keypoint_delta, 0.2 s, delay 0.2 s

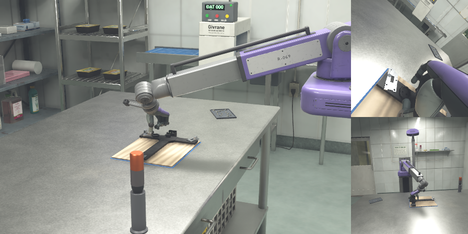R -85 618 1873, 1 100 5, 40 -5 91, 19, tips 16 21 105, 17 74 105, 6 37 86, -8 31 77, -18 32 69. Base. Camera 652, 0 28 96, 100 1 0

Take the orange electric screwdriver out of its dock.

R500494500499500496502500504t500500501i500502502m500500502r500500501l500500501 B500500500
